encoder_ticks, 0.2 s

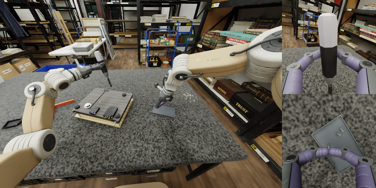R joints 118 12 -129 84 -50 15 -139, 525 -159 822, 24 9 -97, 55 -84 6, 0, tips 0 -7 130, 0 6 131. L joints 54 9 8 73 -53 -25 132, 695 194 1033, 83 -56 -3, -53 -80 27, 25, tips 0 21 145, 0 -21 146. Torso joints 377. Base. Head -4 39. Camera 123 -6 1256, 77 -6 -63, -8 -100 0
3389,2183,585,2998,1482,2215,463,0,0,-7,130,0,6,131,2668,2155,2143,2880,1447,1768,3548,25,0,21,145,0,-21,146,377,0,0,2048,1998,2493

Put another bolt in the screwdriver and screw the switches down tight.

3402,2188,612,3056,1498,2151,496,0,0,-5,129,0,2,128,2671,2126,2170,2871,1380,1775,3646,10,0,-9,130,0,23,121,377,0,0,2048,1996,2493
